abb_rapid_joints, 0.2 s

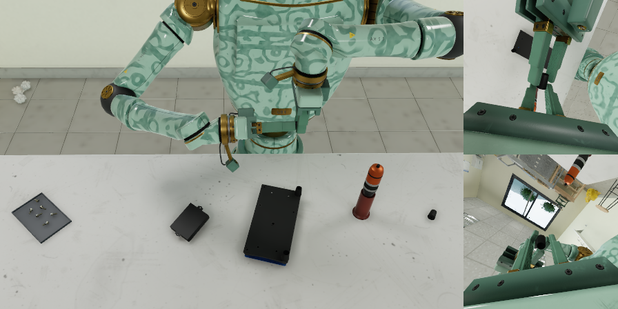R joints 46 45 -48 117 146 -41 75, 417 -24 1102, 2 100 8, -71 6 -70, 33. L joints 116 14 -90 98 145 -111 31, 416 1 1109, 0 -1 -100, -100 0 0, 18. Torso joints 321. Base. Camera 1143 -168 1772, -69 2 -72, 1 100 1
T_ROB_R: MoveAbsJ [46.1,44.9,-47.9,117.1,146.4,-41.0,75.5], vmax, fine, tool0;
T_ROB_R: g_MoveTo 33.0;
T_ROB_L: MoveAbsJ [116.4,13.6,-90.1,98.2,144.8,-111.4,30.9], vmax, fine, tool0;
T_ROB_L: g_MoveTo 18.4;
Set_torso [321.3];
Set_base [0.0,0.0,0.0];

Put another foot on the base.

T_ROB_R: MoveAbsJ [45.9,44.8,-47.8,117.0,146.3,-41.1,75.1], vmax, fine, tool0;
T_ROB_R: g_MoveTo 0.0;
T_ROB_L: g_MoveTo 0.0;
Set_base [-0.1,-0.1,0.0];
